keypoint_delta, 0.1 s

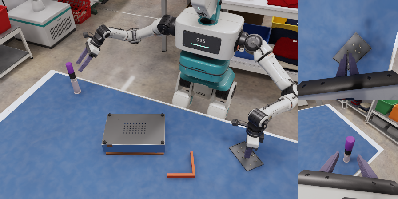R -464 918 1253, -66 71 -25, -34 1 94, 70. L 420 1071 700, 5 100 -2, 30 0 95, 7. Base. Camera 1111, -3 70 72, 100 5 0

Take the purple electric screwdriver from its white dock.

R500500500500499501500499501 L500500500501500504499500496 B500500500
